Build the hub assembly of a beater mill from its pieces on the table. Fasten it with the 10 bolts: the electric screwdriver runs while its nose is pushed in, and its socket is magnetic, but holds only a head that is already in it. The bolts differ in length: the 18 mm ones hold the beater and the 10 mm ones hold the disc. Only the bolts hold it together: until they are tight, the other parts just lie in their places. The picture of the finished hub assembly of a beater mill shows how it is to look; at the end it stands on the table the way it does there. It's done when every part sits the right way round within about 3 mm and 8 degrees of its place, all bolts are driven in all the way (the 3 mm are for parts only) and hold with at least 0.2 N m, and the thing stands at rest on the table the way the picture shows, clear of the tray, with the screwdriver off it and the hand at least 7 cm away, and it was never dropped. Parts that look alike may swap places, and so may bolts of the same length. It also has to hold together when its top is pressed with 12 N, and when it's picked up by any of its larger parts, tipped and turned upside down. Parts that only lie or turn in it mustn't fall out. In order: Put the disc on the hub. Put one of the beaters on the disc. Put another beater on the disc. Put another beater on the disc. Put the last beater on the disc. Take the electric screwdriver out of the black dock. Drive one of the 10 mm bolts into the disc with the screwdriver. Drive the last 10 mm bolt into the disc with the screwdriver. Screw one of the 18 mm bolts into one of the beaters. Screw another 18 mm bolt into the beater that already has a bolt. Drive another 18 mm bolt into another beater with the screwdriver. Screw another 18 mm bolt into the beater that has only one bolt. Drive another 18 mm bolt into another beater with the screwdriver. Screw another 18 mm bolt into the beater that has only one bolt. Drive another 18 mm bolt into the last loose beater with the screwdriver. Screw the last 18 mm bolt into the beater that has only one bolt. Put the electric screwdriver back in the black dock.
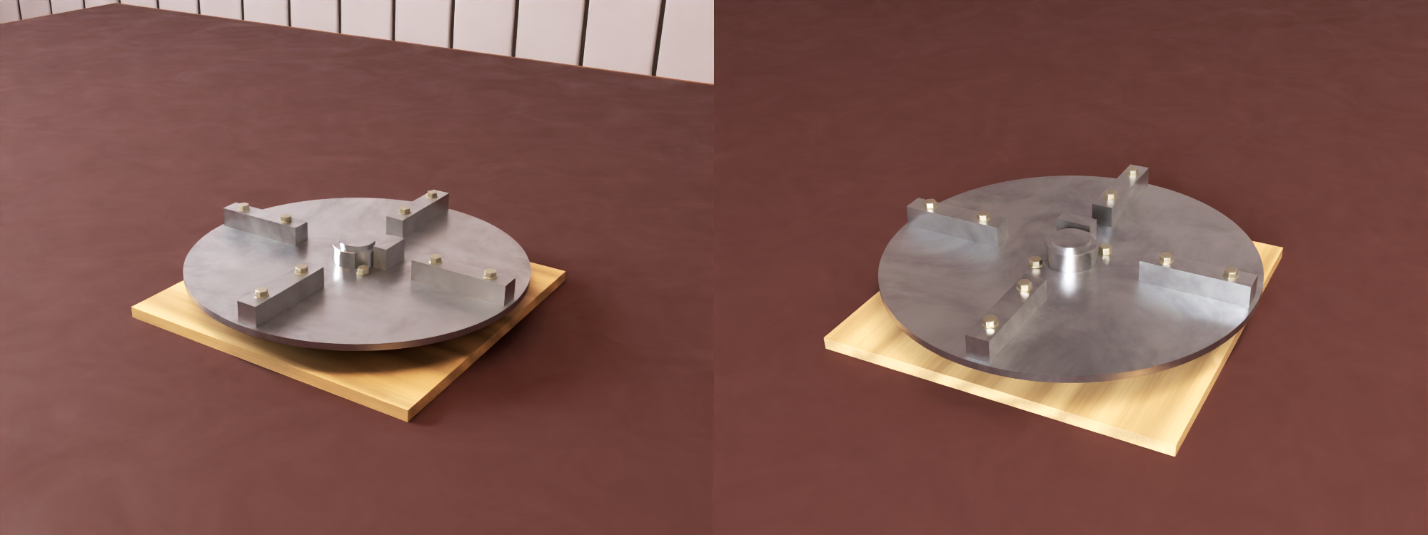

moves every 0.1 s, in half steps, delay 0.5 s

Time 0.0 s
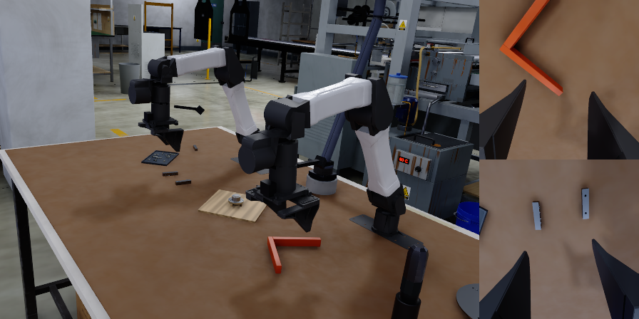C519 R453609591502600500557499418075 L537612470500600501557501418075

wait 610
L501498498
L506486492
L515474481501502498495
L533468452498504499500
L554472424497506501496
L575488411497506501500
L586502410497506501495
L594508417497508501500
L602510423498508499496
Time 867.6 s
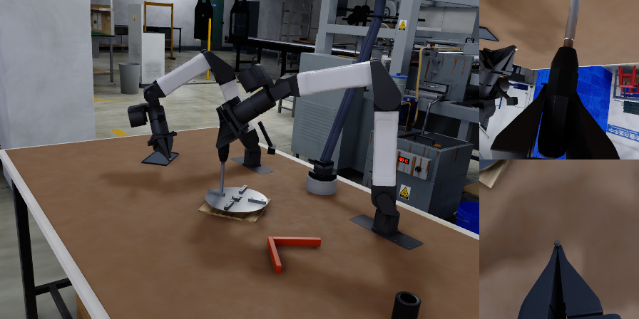C519 R454618585535576445413505451002 L491589553420555524472500404028

R567446447464482492500
R550456470
R533466486
hold
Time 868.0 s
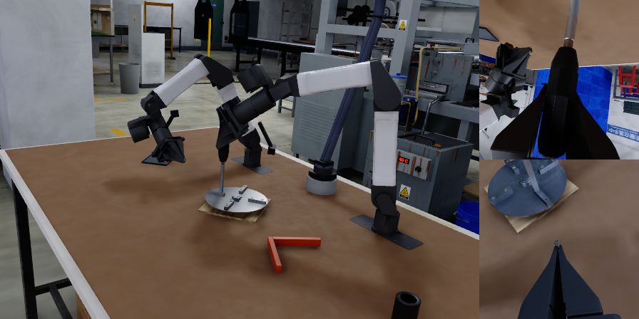C519 R468611568553553433427489433002 L491589553420555524472500404028

hold
hold
hold
hold
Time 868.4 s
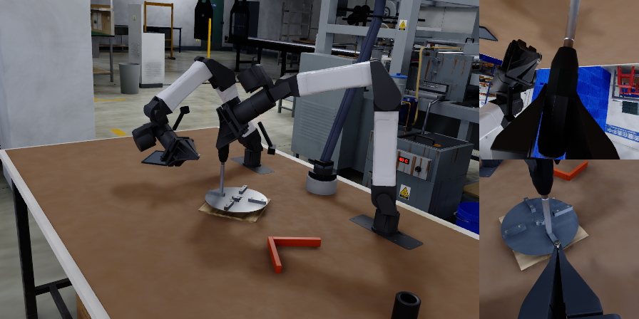C519 R476605561560541431431481430002 L491589552420555524472501404028

hold
hold
hold
hold
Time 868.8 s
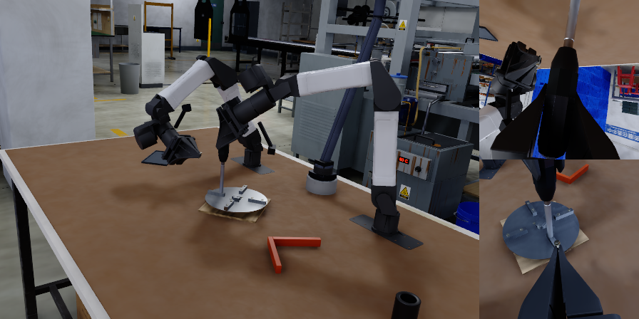C519 R477604561559541431432480430002 L491589552420555524472501404028

hold
hold
hold
hold
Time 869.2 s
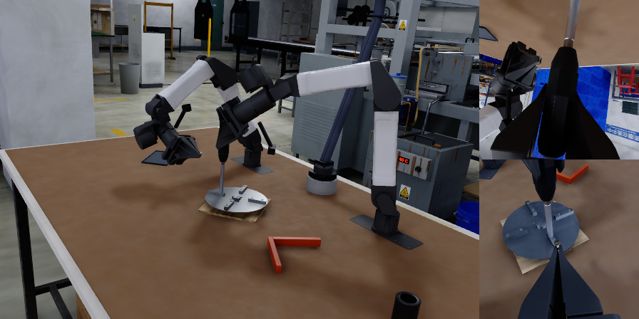C519 R477604561559541431432480430002 L491589552420555524472501404028

hold
hold
hold
hold
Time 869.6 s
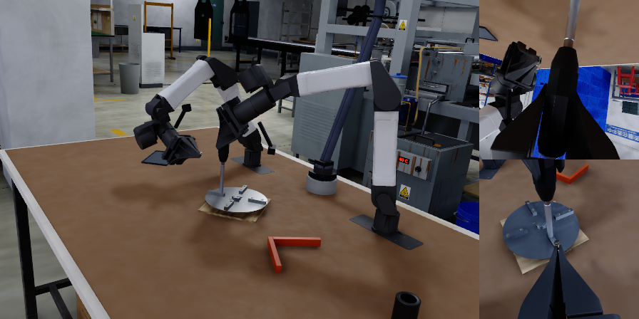C519 R477604561559541431432481430002 L491589552420555524472501404028

hold
hold
hold
hold
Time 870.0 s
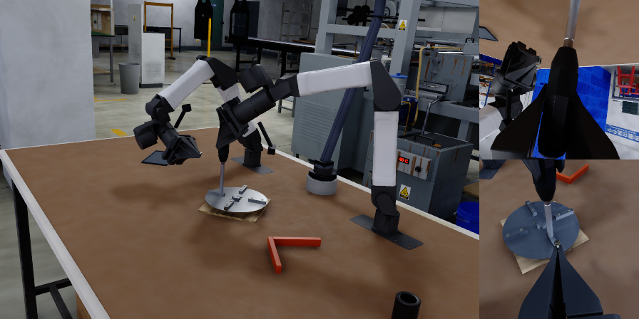C519 R477604561559541431432481430002 L491589552420555524472501404028

hold
hold
hold
hold
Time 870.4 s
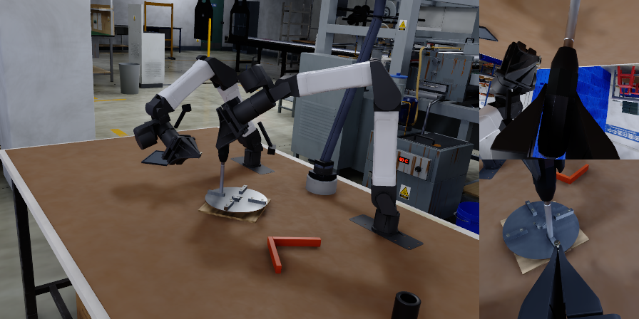C519 R477604561559541431432481430002 L491589552420555524472501404028

hold
hold
hold
hold
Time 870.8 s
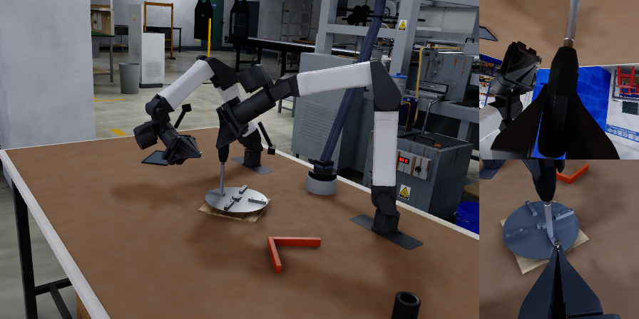C519 R477604561559541431432481430002 L491589552420555524472501404028

hold
hold
L544588476487502466500
L516522479494500490500
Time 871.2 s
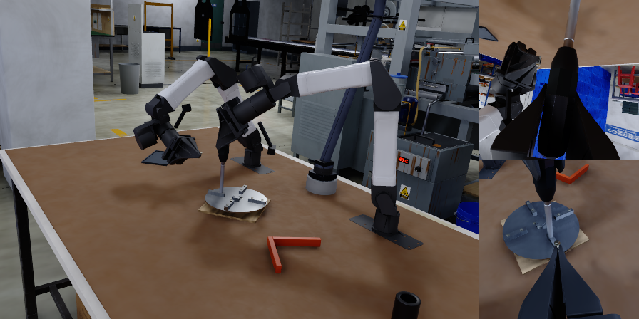C519 R477604561559541431432481430002 L491589552420555524472501404028

L493458483498498512500
R505488498 L479402489504498531500
L472358492508498545500
L470322497512498554500
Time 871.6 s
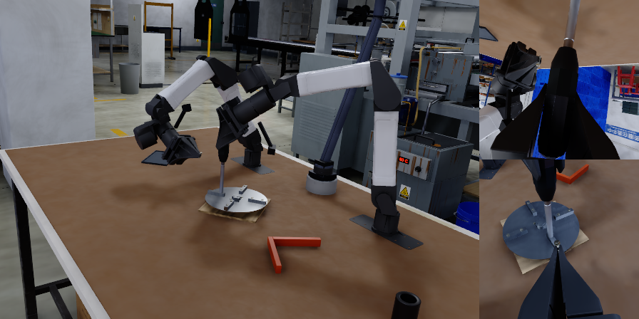C519 R477604561559541431432481430002 L491589552420555524472501404028

L470320500
L475340500511500547500
L483382502507500529500
L495416504506500510500
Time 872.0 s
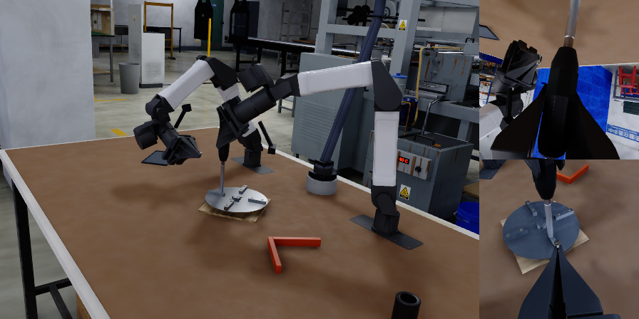C519 R477604561560541431432481430002 L490587552419553524472500404028

L502404508508508520500
L505382512513518543500
L512366516517526566500
L519356510517530579500
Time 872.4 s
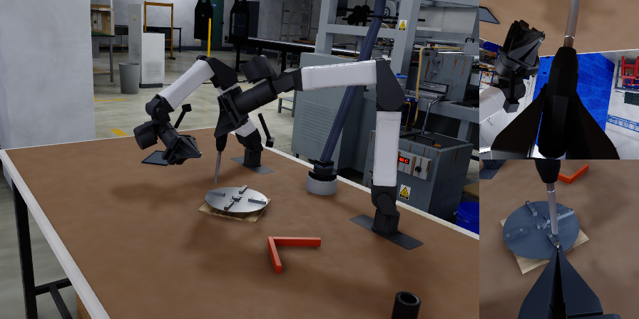C519 R477604561559541431432481430002 L489578552415547525472500404028

L522376510514528576500
L517408511511522565500
L506442514509514548500
L498468517506508531500
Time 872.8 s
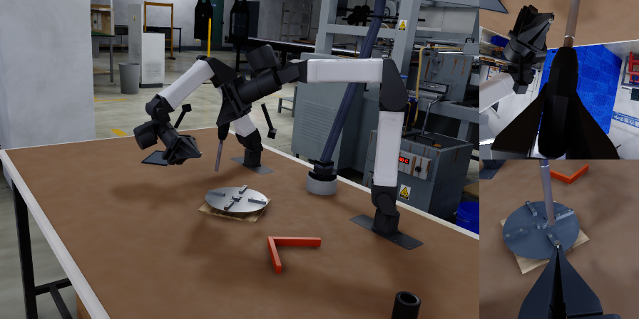C519 R477604561559541431432481430002 L491567554413535534464501407028

L495468513
hold
L494456508504502518500
hold
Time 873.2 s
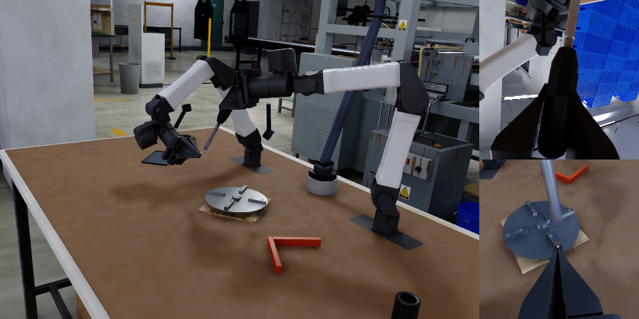C519 R477604561560541431432481430002 L493559556412508547453495412028

hold
hold
hold
hold
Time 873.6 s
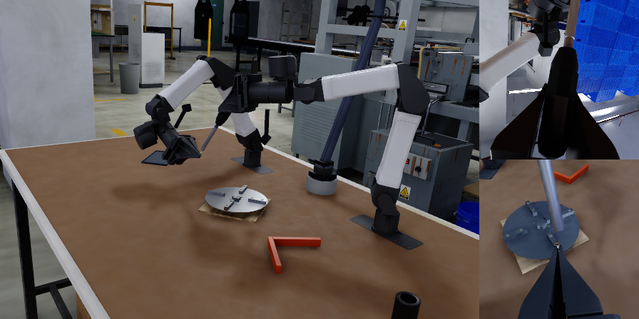C519 R477604561560541431432481430002 L493561557412506547452494412028

hold
hold
hold
hold
hold
hold
hold
hold
hold
L496456507
hold
R505488498
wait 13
R505488496497500496500
R502490492495500493500
R498492490493500492500
R495494488493500492500
hold
R498498492
hold
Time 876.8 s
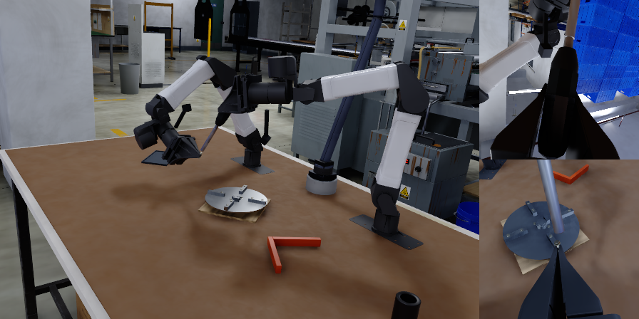C519 R477603561560540431431481430002 L493561557412507547452494412028

hold
hold
hold
hold
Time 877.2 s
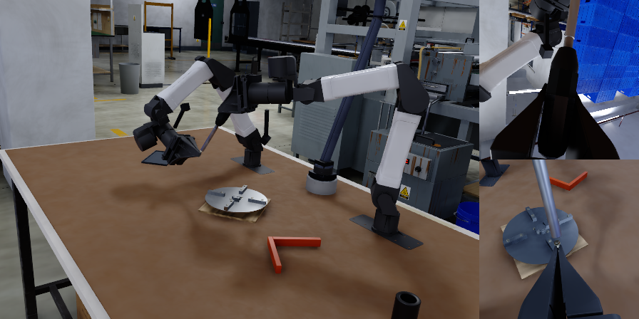C519 R476602560561537430431481430002 L493561557412507547452494412028

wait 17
R501498494496498498500
R503496495
R506488494 L497458505503502515500
R506478492496502498500 L499464506502502513500
R506474492494502499500 L499466506503502511500
hold
R507476495 L498462508504502514500
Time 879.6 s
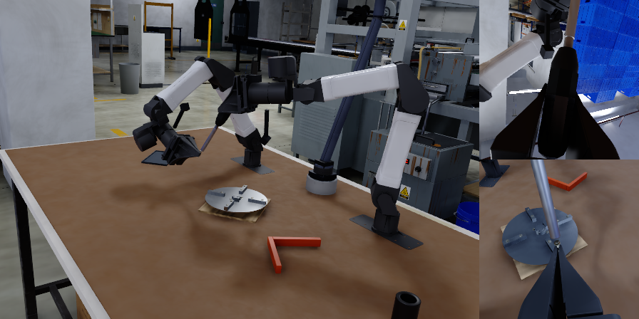C519 R477602560561536430431480430002 L493561557412507547452494412028

L499456511505504516500
R510478494496500500500 L499450511
R511484492 L500446513506506519500
R513486493496500498500 L501444514
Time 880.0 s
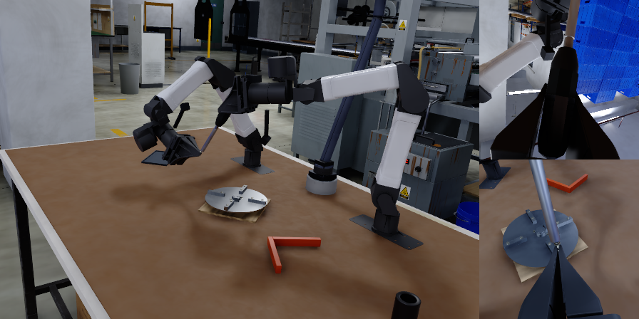C519 R477602559561536430431481430002 L493561557412507547452494412028

R514486491
R514486494500500500500 L501446514
R514488496507500508500 L501450514507506517500
R515484497511500513500 L499460515506506514500
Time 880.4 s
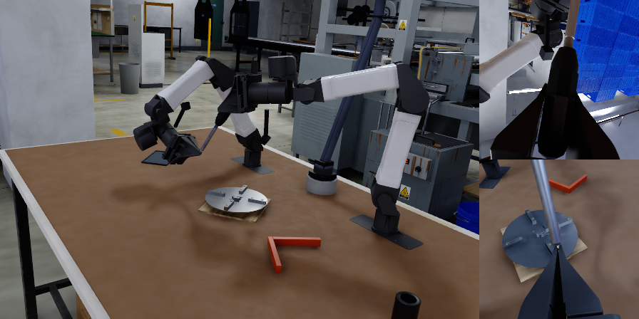C519 R477601559561536429431480430002 L493561557412506547452494412028

R515478497512502516500 L497478514504504509500
R515476497509502509500 L495486513503504506500
R514474496503500504500
hold
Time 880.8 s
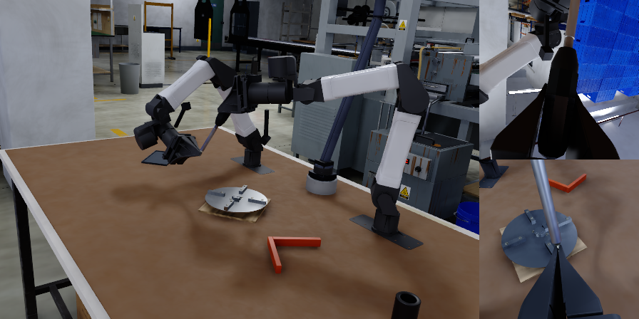C519 R477601559560537429431480431002 L493561557412506547452494412028

hold
hold
R514474494
hold
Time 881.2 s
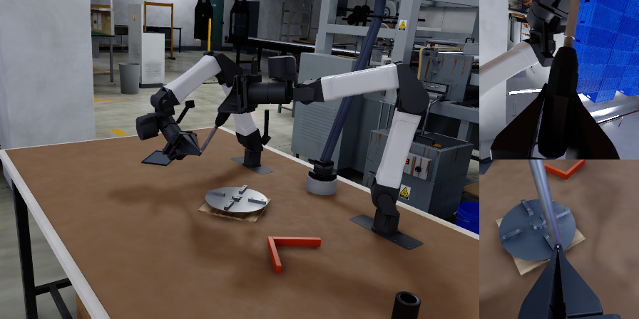C519 R477601560555549432431480430002 L493561557412507547452494412028

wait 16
L496486512502504505500
R517462493491500495500 L498508508501502498500
R519446490487500491500 L498542504498500487500
R524428485482500488500 L502574501494500477500
R531412480477500483500 L506606501493502467500
R534406479475500482500 L507610504494504465500
R534408482475498482500 L506598510495504468500
R524434488482498488500 L502562513497504480500
R510468494489500494500 L494514511499502497500
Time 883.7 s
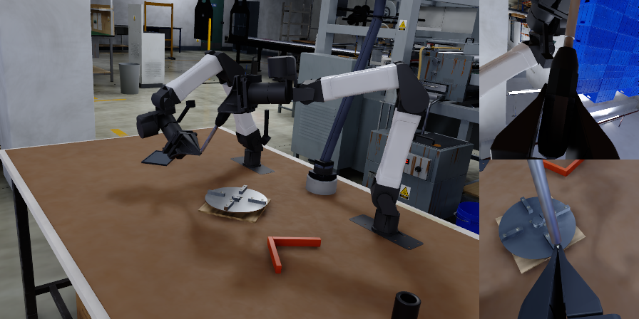C519 R477601560555549432431480430002 L493562557412507547453495412028

R505480496493500496500 L494488508502502505500
R502486496495500497500 L494474506502502510500
R502488496 L494470506503502511500
L496470507
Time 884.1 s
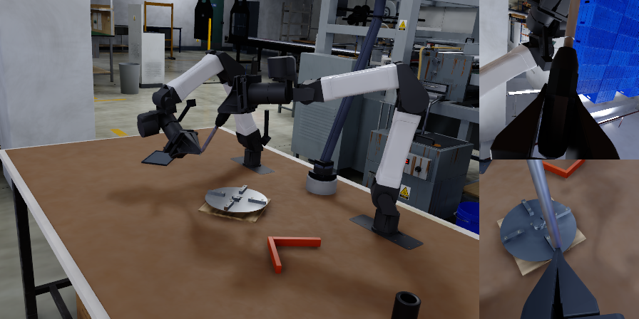C519 R479600559555549433431481430000 L493562557412508547452495412028

hold
hold
hold
hold
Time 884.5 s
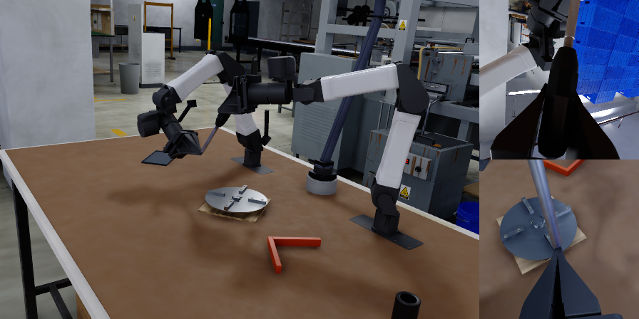C519 R478601559555550433432480429001 L493562557412507547452495412028

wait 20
R504488497495500497514 L496468507
R500494500496500498509 L495456504503500515500
R498500504500500500500 L496438503505500521500
R486506513503500499500 L496434503
R472510523 L498434504507502522500
R461508531
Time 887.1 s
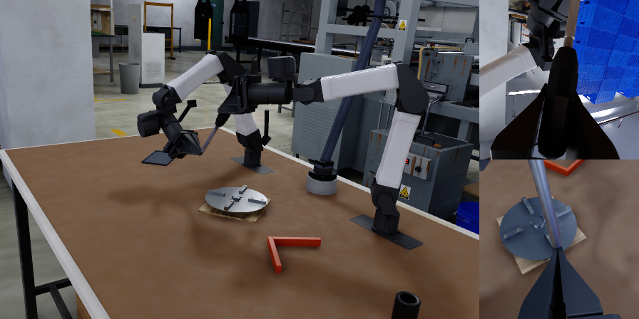C519 R478601559555550433432480429002 L493562557412507547452495412028

R461502531
R473500524
hold
hold
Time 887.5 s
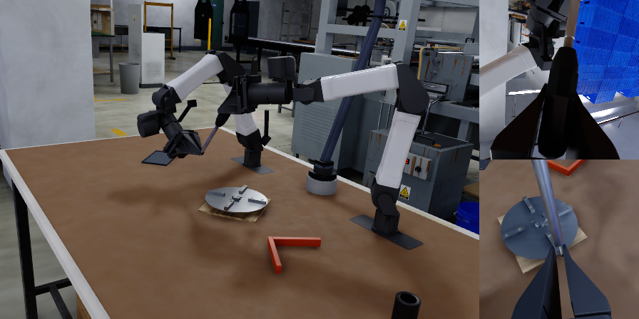C519 R477602561555551434432481429011 L492561556412507547453495412028

hold
hold
hold
hold
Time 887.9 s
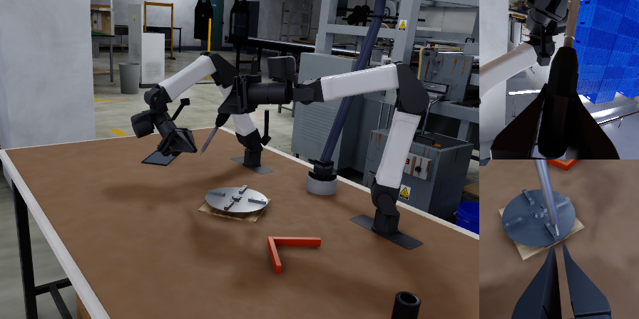C519 R472601565555551433432481430011 L493561557412507547452495412028

hold
hold
hold
hold
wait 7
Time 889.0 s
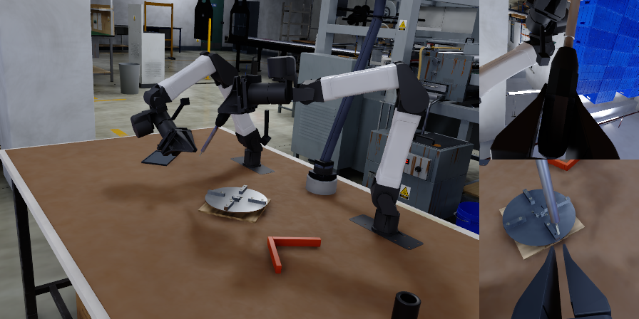C519 R472601565555551433432481430011 L493561557412507547452495412028

hold
hold
hold
hold
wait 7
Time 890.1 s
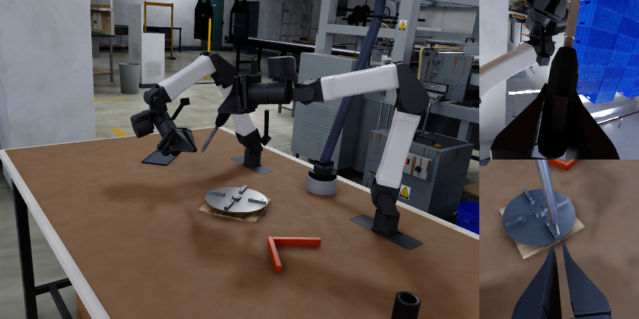C519 R472601565555551433432481430011 L493561557412507547452495412028

hold
hold
hold
hold
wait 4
